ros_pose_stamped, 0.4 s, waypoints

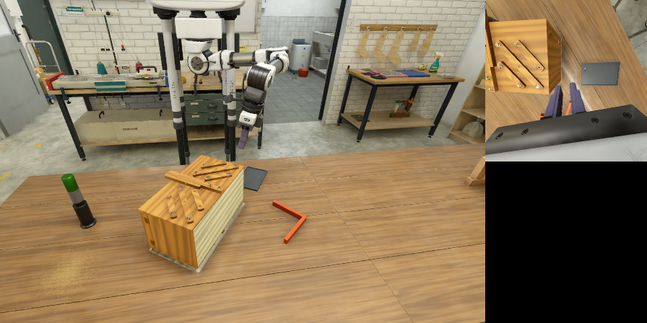R 743 117 982, 2 -22 -98, -94 34 -10, 15. Base. Camera 1471 -6 1380, -83 14 -54, 16 99 2
pose: {position: {x: 0.7431, y: 0.1168, z: 0.9822}, orientation: {x: 0.568, y: -0.815, z: 0.097, w: 0.055}}
gripper: {position: 0.0152}
base: {forward: 0.0000, left: 0.0000, turn_left: 0.000}

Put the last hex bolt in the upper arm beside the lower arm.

pose: {position: {x: 0.7111, y: 0.1231, z: 0.9166}, orientation: {x: 0.522, y: -0.841, z: -0.023, w: -0.141}}
base: {forward: 0.0000, left: 0.0002, turn_left: 0.000}
